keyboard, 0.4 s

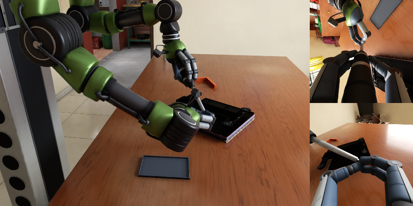R 151 379 711, 66 35 66, 66 15 -74, 0, tips 0 -4 127, 12 5 130, -12 4 130. L 106 288 792, 38 66 -65, -32 75 58, 19, tips 0 20 145, 12 -16 146, -12 -14 145. Base. Camera 511, -1 42 91, 100 2 0

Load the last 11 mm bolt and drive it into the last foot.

L> d1 f1 k9 q17 j17 x15
